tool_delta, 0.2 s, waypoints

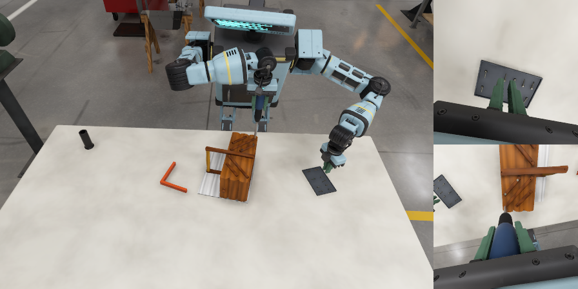R 170 725 924, 0 100 0, -100 0 4, 34. L 495 1002 824, 0 100 0, 32 0 -95, 10. Base. Camera 1823, 0 71 70, 100 0 0

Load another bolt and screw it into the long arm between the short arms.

R499502500500500500467 L500500500500500500501 B500500500
